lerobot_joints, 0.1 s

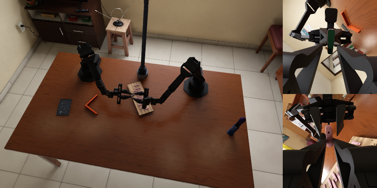R joints 40 21 112 110 62 90, 333 -23 160, -11 99 -10, 70 0 -72, 12. L joints 41 24 104 108 59 95, 349 -5 177, -11 -99 -10, 71 0 -71, 28. Camera 1114 200 1395, -54 -10 -83, -18 98 -1
{"right_j1.pos": 39.9, "right_j2.pos": 21.3, "right_j3.pos": 111.9, "right_j4.pos": 110.3, "right_j5.pos": 61.8, "right_j6.pos": 89.5, "right_grip.pos": 17, "left_j1.pos": 41.4, "left_j2.pos": 23.7, "left_j3.pos": 103.7, "left_j4.pos": 108.4, "left_j5.pos": 58.9, "left_j6.pos": 94.6, "left_grip.pos": 42}

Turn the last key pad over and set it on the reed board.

{"right_j1.pos": 39.8, "right_j2.pos": 21.3, "right_j3.pos": 112.2, "right_j4.pos": 109.9, "right_j5.pos": 62.1, "right_j6.pos": 89.5, "right_grip.pos": 2, "left_j1.pos": 41.2, "left_j2.pos": 23.6, "left_j3.pos": 104.1, "left_j4.pos": 108.0, "left_j5.pos": 59.3, "left_j6.pos": 94.6, "left_grip.pos": 42}
